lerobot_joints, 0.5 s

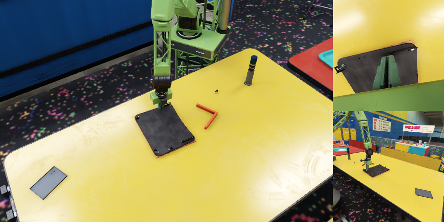R joints -13 44 125 -20 18 158, 664 114 789, -9 -13 -99, -80 59 0, 5. Torso joints 630. Base. Camera 1611 707 1971, -58 -34 -73, -48 88 -3
{"j1.pos": -13.1, "j2.pos": 44.3, "j3.pos": 125.5, "j4.pos": -19.5, "j5.pos": 17.8, "j6.pos": 158.5, "grip.pos": 5, "t1.pos": 630.1, "forward.pos": 0.0, "left.pos": 0.0, "turn_left.pos": 0.0}

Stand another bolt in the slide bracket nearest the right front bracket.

{"j1.pos": -13.1, "j2.pos": 45.1, "j3.pos": 125.5, "j4.pos": -20.4, "j5.pos": 17.0, "j6.pos": 159.4, "grip.pos": 0, "t1.pos": 630.1, "forward.pos": -0.2, "left.pos": 0.0, "turn_left.pos": 0.0}
